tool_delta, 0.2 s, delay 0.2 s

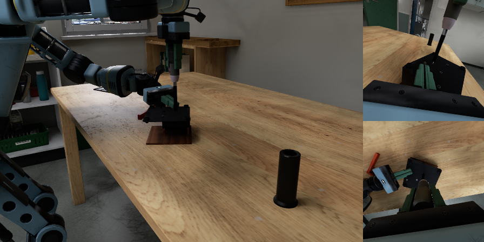R -25 124 929, 0 100 0, 49 0 -87, 35. L -30 267 993, 55 18 -81, -83 0 -56, 2. Base. Camera 356, -1 31 95, 100 2 0

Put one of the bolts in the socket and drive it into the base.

R500500501500500500465 L497500501500499500498
